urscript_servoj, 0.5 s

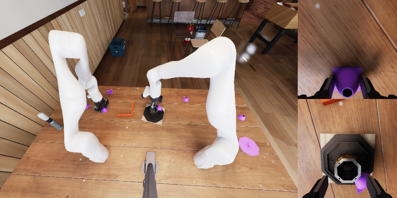R joints 48 32 7 99 -4 49 39, 395 -13 124, 0 0 -100, 98 -21 0, 68. L joints 1 38 22 122 -32 25 -6, 415 420 23, 0 0 -100, 78 -62 0, 46. Camera -85 4 819, 62 3 -79, 5 -100 0
servoj([0.8349, 0.5635, 0.1150, 1.7342, -0.0784, 0.8482, 0.6772]) # right
rq_move(53) # right
servoj([0.0249, 0.6596, 0.3830, 2.1377, -0.5668, 0.4419, -0.0978]) # left
rq_move(117) # left

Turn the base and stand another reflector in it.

servoj([0.8255, 0.6064, 0.1059, 1.7597, -0.0827, 0.7804, 0.6834]) # right
servoj([0.0230, 0.6619, 0.3804, 2.1381, -0.5686, 0.4390, -0.0959]) # left
rq_move(134) # left
